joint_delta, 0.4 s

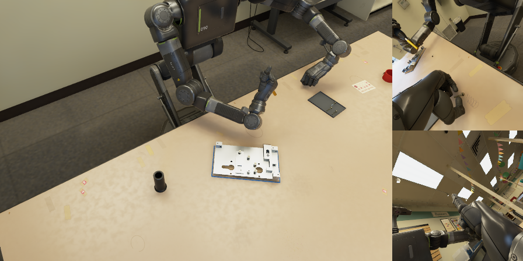R joints 36 -1 -31 60 148 -95 -14, 374 42 256, -87 29 40, 49 64 60, 0, tips 67 94 79, 21 38 75, 5 33 71, -11 28 66, -28 40 74. L joints 37 63 -44 77 107 -84 -101, 387 397 1, -1 0 -100, 19 98 0, 6, tips 18 -32 107, 18 -62 108, 6 -43 74, -10 -40 66, -21 -39 60. Torso joints 272. Base. Camera 1072 -720 1057, -54 35 -77, 54 84 0

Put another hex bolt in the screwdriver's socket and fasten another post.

R501500500500500499499500t498501501i500501496m500501494r500503495l500501497 L498499500499500502498499t500500500i500500500m500500500r500500500l500500500 B500500500
